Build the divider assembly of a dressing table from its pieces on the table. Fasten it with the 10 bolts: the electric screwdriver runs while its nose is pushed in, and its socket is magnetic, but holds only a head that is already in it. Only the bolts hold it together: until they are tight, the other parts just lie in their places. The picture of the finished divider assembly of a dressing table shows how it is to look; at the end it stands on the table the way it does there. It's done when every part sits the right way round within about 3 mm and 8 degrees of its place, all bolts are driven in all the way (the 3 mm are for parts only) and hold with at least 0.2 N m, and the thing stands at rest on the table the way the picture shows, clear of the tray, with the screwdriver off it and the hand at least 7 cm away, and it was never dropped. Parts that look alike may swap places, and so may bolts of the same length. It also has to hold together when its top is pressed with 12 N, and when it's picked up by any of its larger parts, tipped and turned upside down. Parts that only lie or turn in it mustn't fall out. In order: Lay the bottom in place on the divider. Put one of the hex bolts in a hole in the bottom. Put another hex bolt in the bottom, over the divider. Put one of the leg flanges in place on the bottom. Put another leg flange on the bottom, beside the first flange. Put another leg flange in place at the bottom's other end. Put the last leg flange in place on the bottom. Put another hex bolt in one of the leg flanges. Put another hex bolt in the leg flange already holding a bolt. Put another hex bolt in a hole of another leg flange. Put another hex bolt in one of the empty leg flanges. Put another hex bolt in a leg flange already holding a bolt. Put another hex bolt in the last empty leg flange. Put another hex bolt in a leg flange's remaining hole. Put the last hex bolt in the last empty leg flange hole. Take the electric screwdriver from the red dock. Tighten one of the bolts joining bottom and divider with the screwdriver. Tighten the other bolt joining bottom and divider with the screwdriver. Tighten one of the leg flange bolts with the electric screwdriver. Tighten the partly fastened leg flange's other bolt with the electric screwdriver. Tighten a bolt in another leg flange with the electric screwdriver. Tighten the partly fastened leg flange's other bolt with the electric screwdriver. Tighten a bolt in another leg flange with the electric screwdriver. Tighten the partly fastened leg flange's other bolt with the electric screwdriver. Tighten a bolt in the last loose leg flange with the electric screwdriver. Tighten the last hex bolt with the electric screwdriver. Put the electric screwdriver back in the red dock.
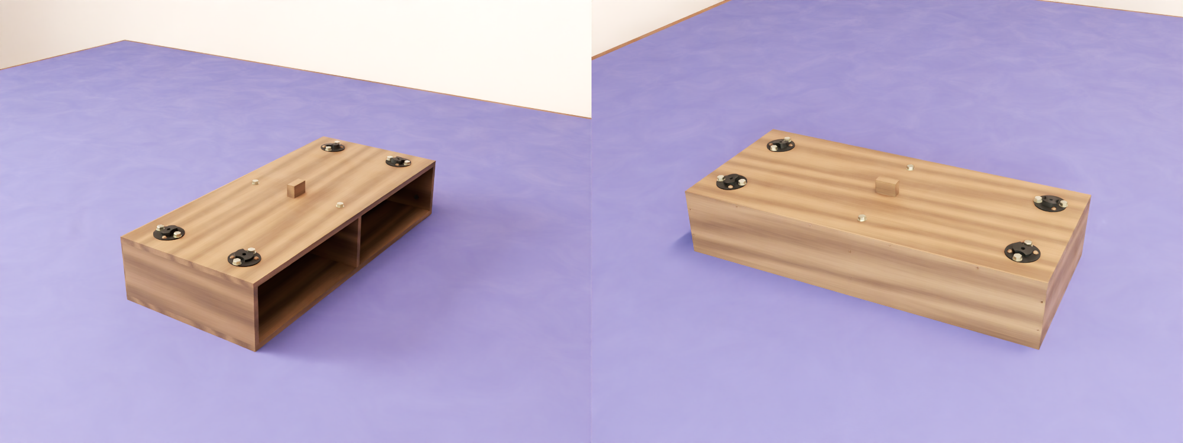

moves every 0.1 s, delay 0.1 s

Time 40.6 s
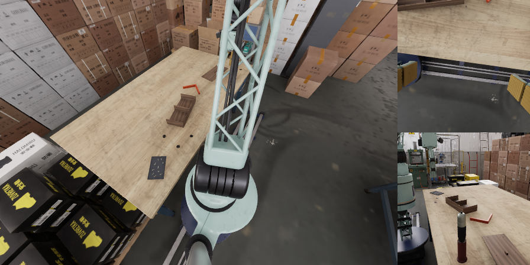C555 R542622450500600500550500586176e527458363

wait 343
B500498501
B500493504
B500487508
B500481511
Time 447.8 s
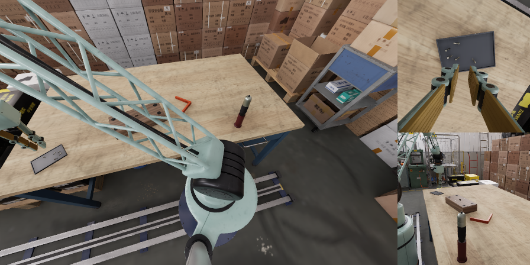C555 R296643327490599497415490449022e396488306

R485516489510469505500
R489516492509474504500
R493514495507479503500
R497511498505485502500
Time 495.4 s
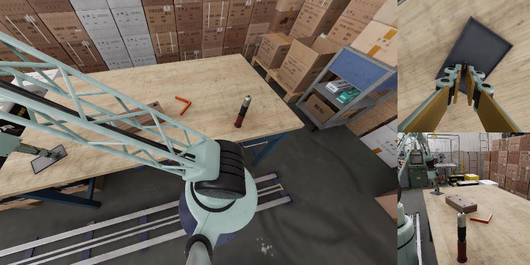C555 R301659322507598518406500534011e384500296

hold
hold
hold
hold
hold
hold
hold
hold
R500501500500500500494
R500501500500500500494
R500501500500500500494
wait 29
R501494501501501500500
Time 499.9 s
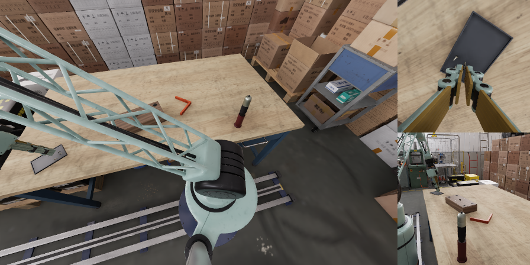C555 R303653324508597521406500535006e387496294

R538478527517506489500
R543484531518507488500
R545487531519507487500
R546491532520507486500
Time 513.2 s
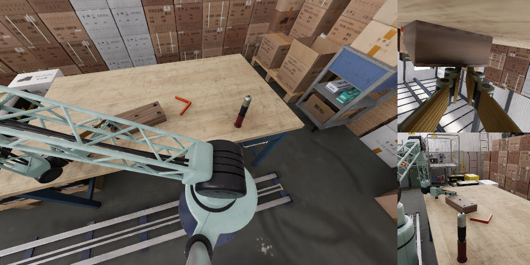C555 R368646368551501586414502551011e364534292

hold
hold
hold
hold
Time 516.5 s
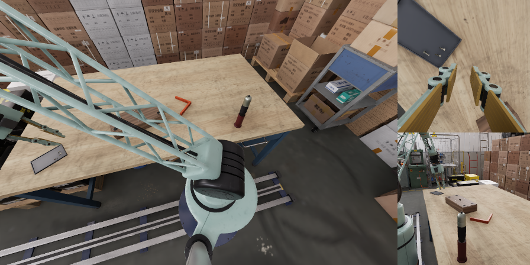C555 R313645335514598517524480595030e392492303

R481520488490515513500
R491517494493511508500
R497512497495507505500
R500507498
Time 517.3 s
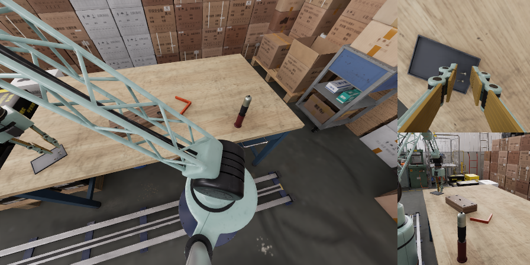C555 R304654329498600501550500587030e392493308

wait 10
R500501500500500500490
R499505501
R499510501500499500500
R499512500
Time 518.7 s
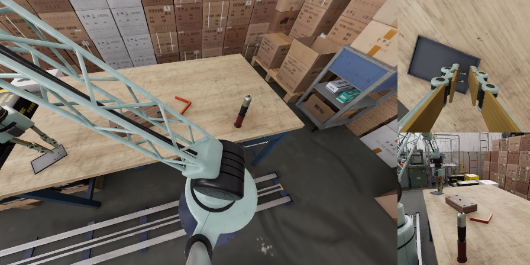C555 R303654329498600501549500587020e392493308

R499510500500499500500
R499508500
R500506500
R500504500
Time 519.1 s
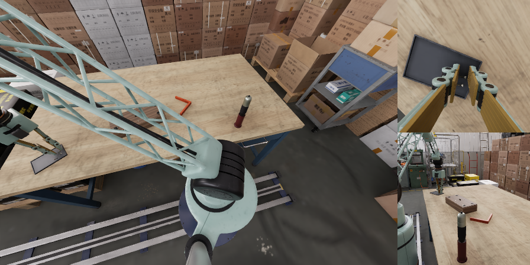C555 R303659329498600501548500588020e390496309

R500503500
hold
R500503500
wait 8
R500503500500500500490
hold
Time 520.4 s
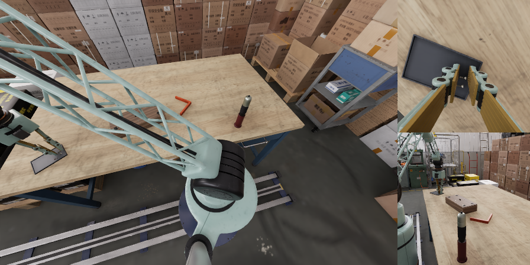C555 R303660329498600501548500588020e389497309

hold
hold
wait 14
R500501500
R499495501
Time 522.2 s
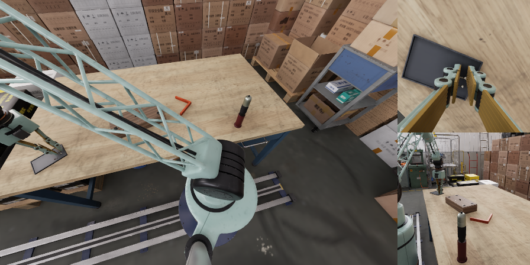C555 R303660329499600501548500588015e389497309

R498491501
R497493502
R496500502
R497505502
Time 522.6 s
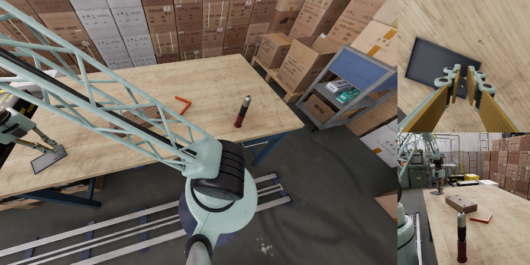C555 R302657330498600501548500588015e390496309

R499506500
R500506500
R501504500
hold
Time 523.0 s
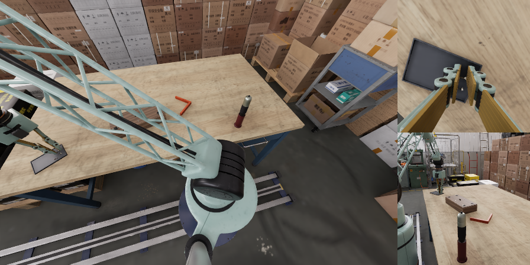C555 R302660330499600501548500588015e388498309

hold
R500501500
hold
hold
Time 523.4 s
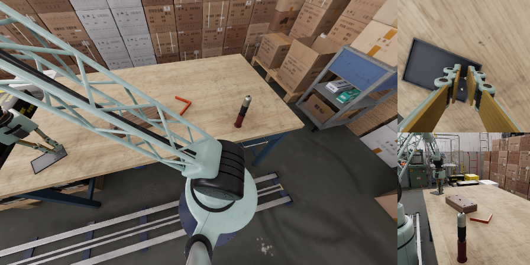C555 R302660330499600501548500588015e388498309

R500501500500500500514
R500501500500500500506
hold
hold
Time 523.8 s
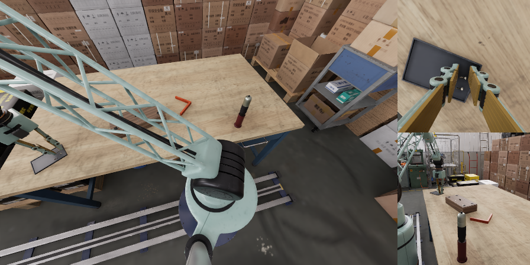C555 R302660330499600500548500588028e388498309

hold
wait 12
R500499500500500500505
R500492500500498500500
R501485500499491499500
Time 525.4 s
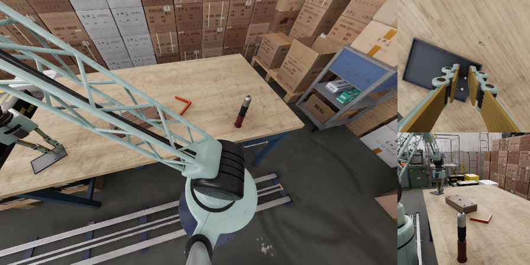C555 R302660330499600500548500588023e388498309

R501483501499480498497
R502486501499471496500
R502490501499466495500
R503493501500464495500
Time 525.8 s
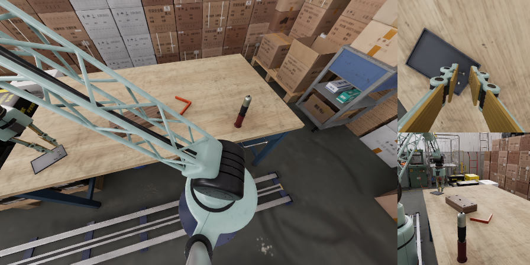C555 R302653330502600499524500597025e390496309

R503496501500464495500
R504497501501464495500
R504499502502463495500
R504501501503464495500
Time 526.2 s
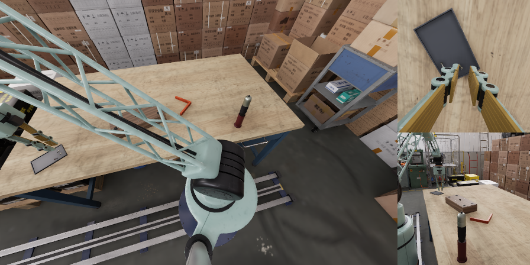C555 R304651331508600502471501596022e389497308

R503503501503465496500
R503505501504467497500
R503506501504472497500
R502506500503479498500
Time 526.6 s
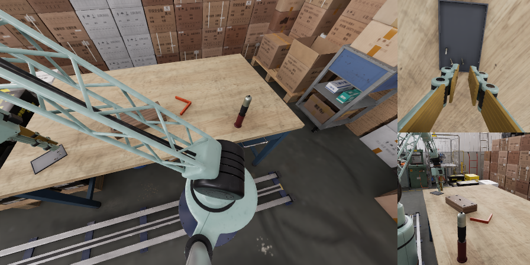C555 R305652332511599511427500568022e388497304

R501506500502486499500
R500503500501491500500
R500502499501496500500
R500501500
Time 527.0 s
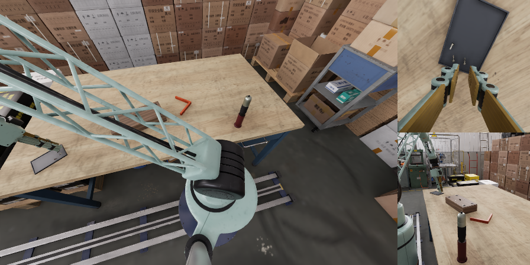C555 R305654332509598516413500549022e387497302

R500500500
hold
hold
hold
hold
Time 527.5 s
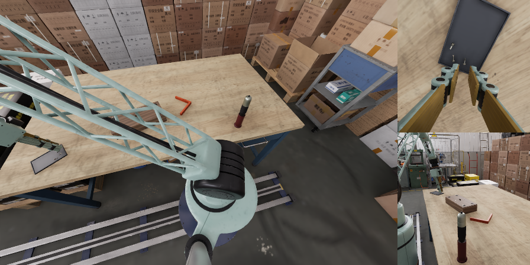C555 R305654332509598517412500548022e387497301

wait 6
R500500500500500500489
R500504500
R501509501
R501511501
R500508500
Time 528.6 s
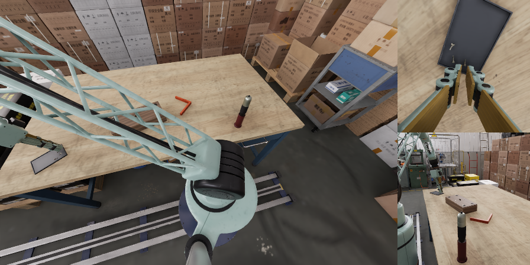C555 R306657332510598517412500548011e387498301

R500505499
R500505499
hold
hold
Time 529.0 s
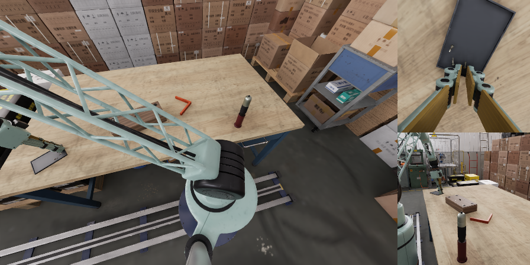C555 R305659332509598517412500548011e386499302

R500501500
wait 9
R500501500500500500494
R500501500500500500494
R500501500500500500494
hold
hold
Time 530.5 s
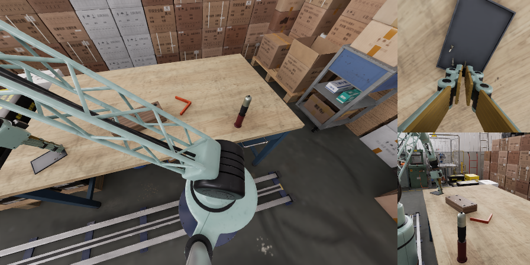C555 R305659332509598517412500548006e386499302

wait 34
R500495500500502500500
R501486501499503500500
R510476506498511499500
R521471513496521498500
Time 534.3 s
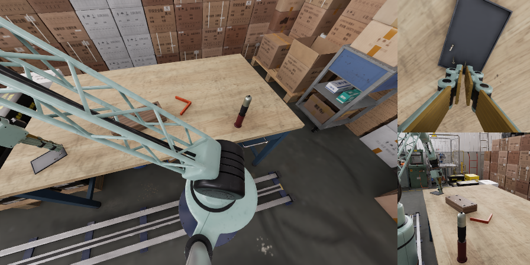C555 R306657332510598516414500550006e387498302

R531473520494527496500
R538477525493529494500
R543482527493529492500
R545485527493528491500
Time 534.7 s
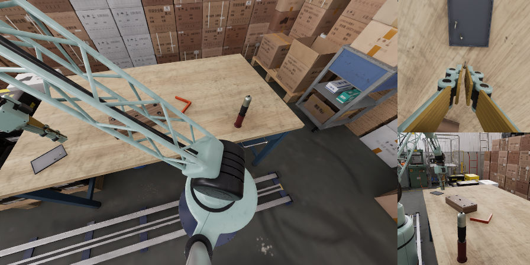C555 R320645341518598503440508580006e394491310

R544487528493528490500
R545488529492527489500
R545492530492527489500
R546495529492527489500
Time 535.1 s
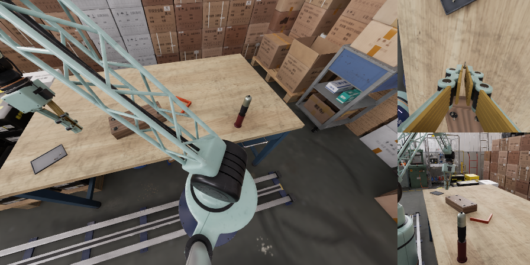C555 R339639352527595484477522595006e402489325

R547496529491526488500
R547496529490526488500
R547497529490526488500
R546498528490526488500
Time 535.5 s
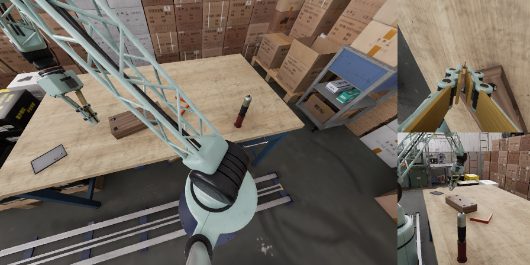C555 R358637364529588462519534592006e409490343

R545499528489525488500
R546498529489525488500
R545498530488525487500
R545498530487525487500
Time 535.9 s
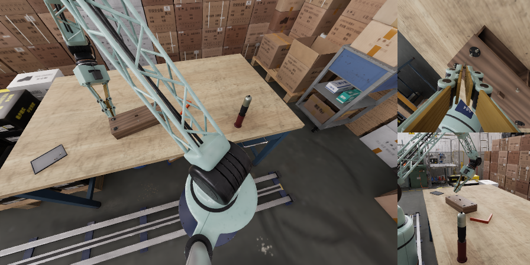C555 R377636376523576440556540573006e420494363

R544500531486525488500
R545501530485525488500
R545502530484524489500
R545503529483523489500
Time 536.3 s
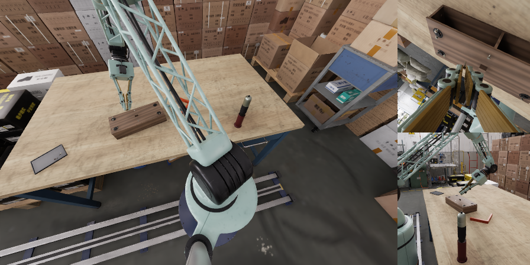C555 R394636387511562422581539543006e435501385

R546503529481524489500
R545504530480524490500
R545505530478523490500
R544505530476522490500
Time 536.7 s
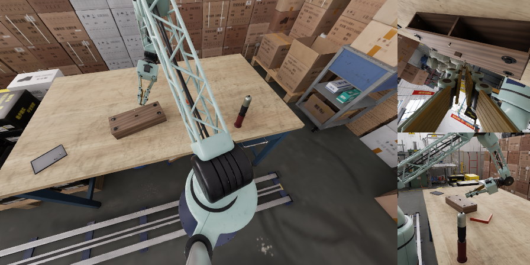C555 R415637401485537409595530496006e455514406

R539507526476520492500
R533509520477517493500
R521511512481512495500
R511511507485508497500
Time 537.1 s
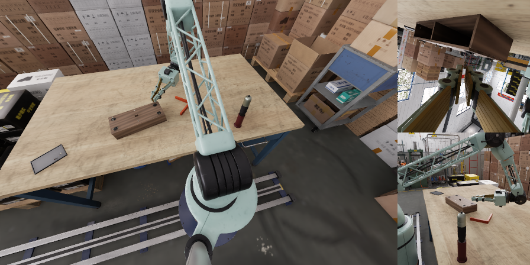C555 R430640410461511408592512463006e476531423

R504509502491504498500
R501508500496501499500
hold
hold
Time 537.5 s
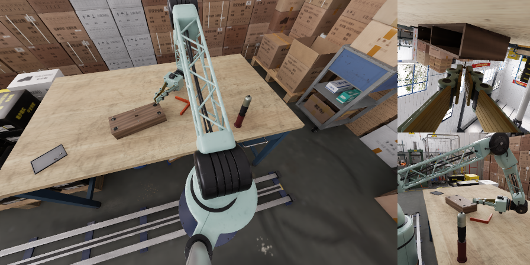C555 R432643412456501410590505456006e481541429

R500500500
hold
hold
hold
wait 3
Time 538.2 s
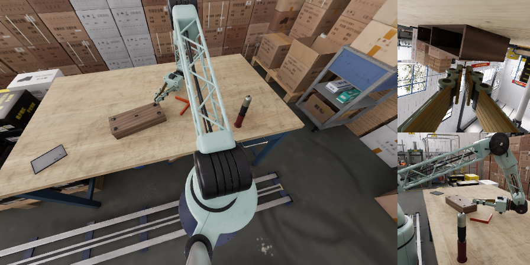C555 R432644412457501410590505457006e481542429

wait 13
R499501499
R498502499
R498503499
hold
R500502500
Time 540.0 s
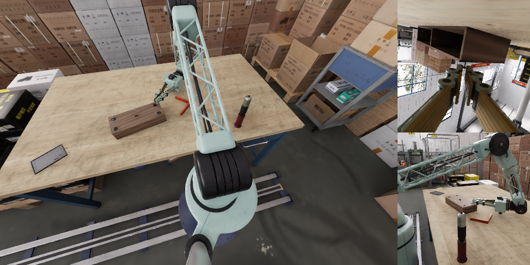C555 R431644411457501410590505457006e480542429

hold
R500502500
hold
R500502500
